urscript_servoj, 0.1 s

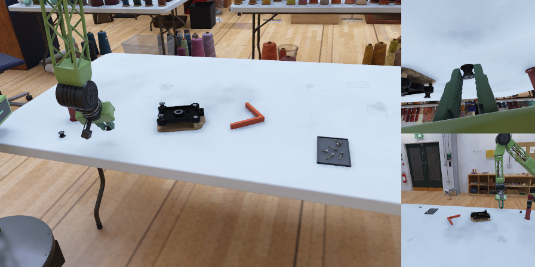R joints 8 43 142 99 36 -18, 590 72 48, 9 58 -81, -100 2 -9, 21. Torso joints 616. Base. Camera 946 -993 653, -3 85 -52, 100 0 -7
servoj([0.1340, 0.7591, 2.4741, 1.7240, 0.6266, -0.3172])
rq_move(204)
set_torso([0.616])
set_base([0.000, 0.000, 0.0000])

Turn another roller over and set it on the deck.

servoj([0.0903, 0.7015, 2.4318, 1.7655, 0.5231, -0.3610])
rq_move(224)
set_base([0.000, 0.000, -0.0003])
